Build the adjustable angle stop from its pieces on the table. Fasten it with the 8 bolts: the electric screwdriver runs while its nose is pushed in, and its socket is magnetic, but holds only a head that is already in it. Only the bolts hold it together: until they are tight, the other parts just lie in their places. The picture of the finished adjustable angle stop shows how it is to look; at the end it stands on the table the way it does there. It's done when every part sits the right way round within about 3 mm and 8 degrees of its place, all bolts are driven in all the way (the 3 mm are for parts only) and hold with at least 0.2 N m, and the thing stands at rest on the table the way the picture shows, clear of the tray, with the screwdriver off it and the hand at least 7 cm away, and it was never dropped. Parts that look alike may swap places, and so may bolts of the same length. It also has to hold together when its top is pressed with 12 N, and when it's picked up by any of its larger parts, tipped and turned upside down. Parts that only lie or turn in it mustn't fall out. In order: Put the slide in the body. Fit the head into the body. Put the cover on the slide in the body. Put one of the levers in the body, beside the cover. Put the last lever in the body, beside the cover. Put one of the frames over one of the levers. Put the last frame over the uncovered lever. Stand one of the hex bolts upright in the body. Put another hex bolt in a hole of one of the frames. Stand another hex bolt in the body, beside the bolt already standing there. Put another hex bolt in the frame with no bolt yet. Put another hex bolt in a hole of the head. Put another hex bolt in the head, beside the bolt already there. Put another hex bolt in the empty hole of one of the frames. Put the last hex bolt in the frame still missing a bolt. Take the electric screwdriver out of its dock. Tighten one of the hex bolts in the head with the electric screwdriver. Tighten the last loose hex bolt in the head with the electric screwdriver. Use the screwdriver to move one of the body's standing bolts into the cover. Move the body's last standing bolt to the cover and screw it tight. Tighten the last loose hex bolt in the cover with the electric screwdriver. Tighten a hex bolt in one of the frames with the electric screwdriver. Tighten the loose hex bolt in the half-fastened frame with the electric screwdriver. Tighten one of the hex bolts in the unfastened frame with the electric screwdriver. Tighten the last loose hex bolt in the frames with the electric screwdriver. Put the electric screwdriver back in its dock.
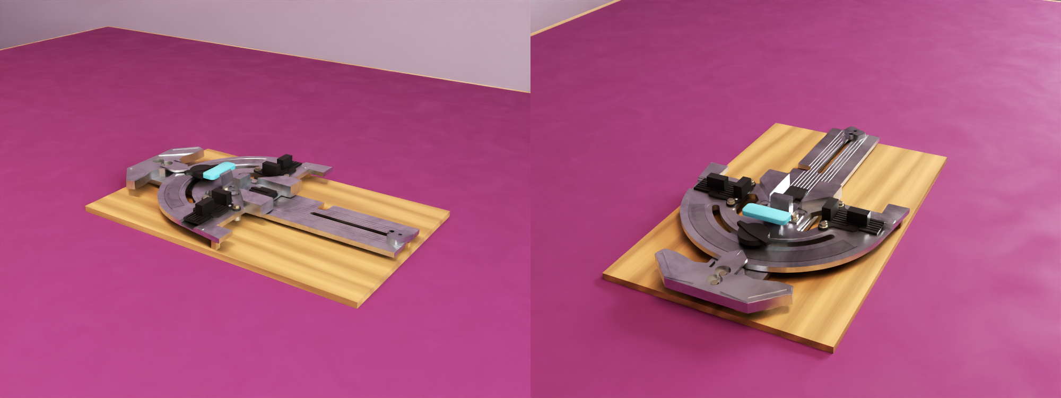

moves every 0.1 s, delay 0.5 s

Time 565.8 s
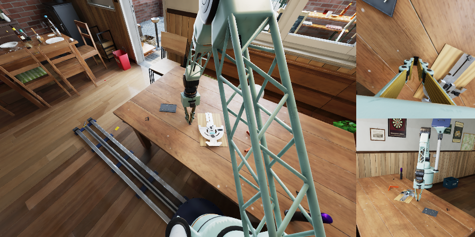C554 R527695393505598483597499523015e533510348 E534553

hold
hold
hold
hold
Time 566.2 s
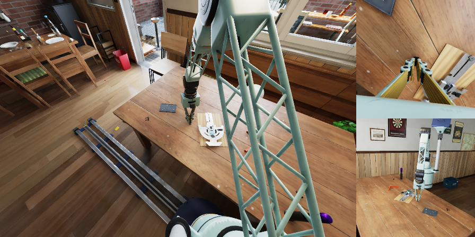C554 R527695393505598483597499523006e533510348 E534553

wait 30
R500495500
R500488499501498500500
R504481496502489499500
R509479492502478497500
R514483486501470495500
R518491482500467493500
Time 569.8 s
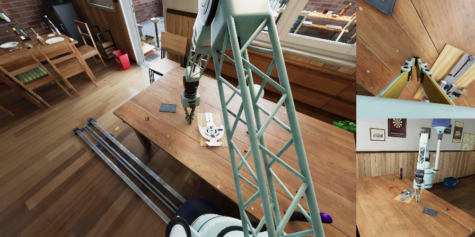C554 R527694393505598483597499524006e533510348 E534553

R521497481499466493500
R522499481497466494500
R522501481496466495500
R522503481495467495500
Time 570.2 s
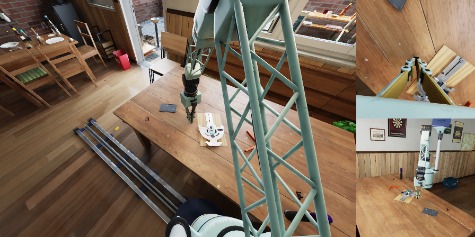C554 R531687389511599488586496550006e532501341 E534553

R521504482495468496500
R519504485495470497500
R515505487495477498500
R511505490496486498500
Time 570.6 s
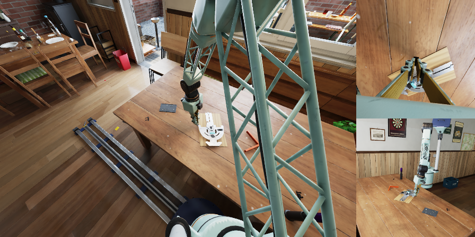C554 R542686380523597496544493590006e531496337 E534553

R506504494498493499500
hold
hold
hold
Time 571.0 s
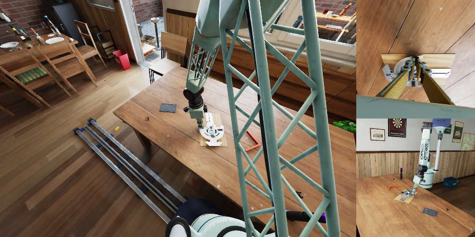C554 R549688373527596499506499600006e533495337 E534553

hold
hold
hold
hold
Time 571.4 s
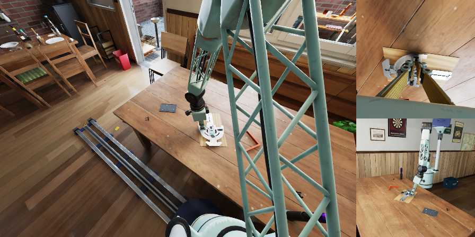C554 R550689372528596500502500600006e533495337 E534553

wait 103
R500501500
R500503499
hold
hold
hold
hold
hold
hold
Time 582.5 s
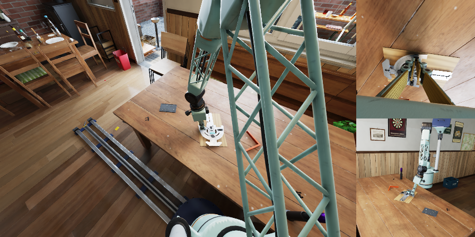C554 R550690372528596499502500600006e533496338 E534553

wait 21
R500501500
R500503500
R500504500
R500503500
R500504500
hold
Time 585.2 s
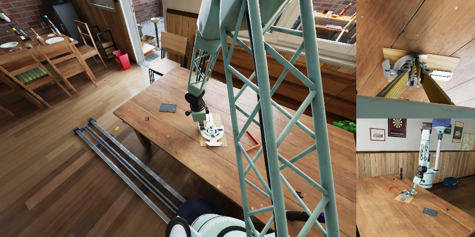C554 R550690372528596500502500600006e533496338 E534553

hold
hold
hold
hold
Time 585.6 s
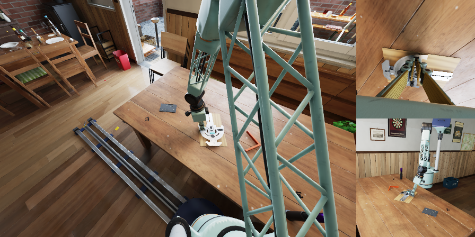C554 R550691372528596500502500600006e533497338 E534553

hold
hold
hold
hold
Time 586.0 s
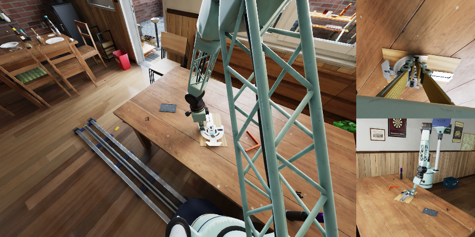C554 R550691372528596500502500600006e533497339 E534553

hold
hold
hold
hold
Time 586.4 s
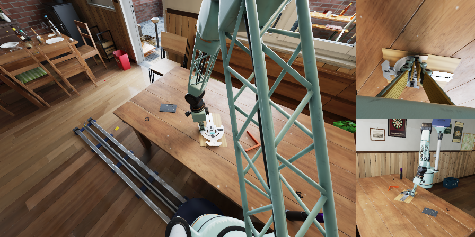C554 R550691372528596499502500600006e533497339 E534553

hold
hold
hold
hold
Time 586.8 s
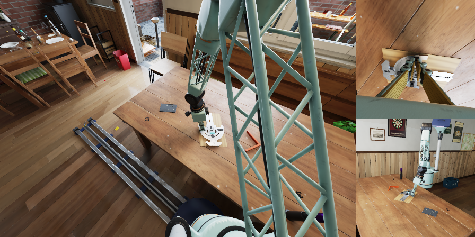C554 R550691372528596499502500600006e533497339 E534553

hold
hold
hold
hold
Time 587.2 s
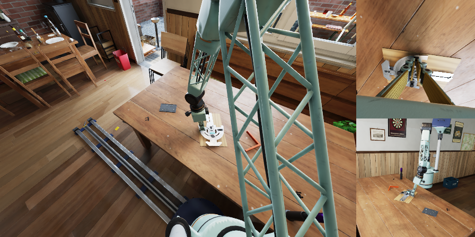C554 R550691372528596500502500600006e533497339 E534553

hold
hold
hold
hold
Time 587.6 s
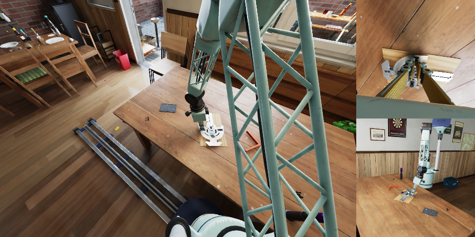C554 R550691372528596500502500600006e533497339 E534553

hold
hold
hold
hold
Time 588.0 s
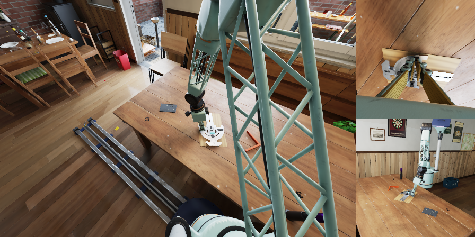C554 R550691372528596500502500600006e533497339 E534553

hold
hold
hold
hold
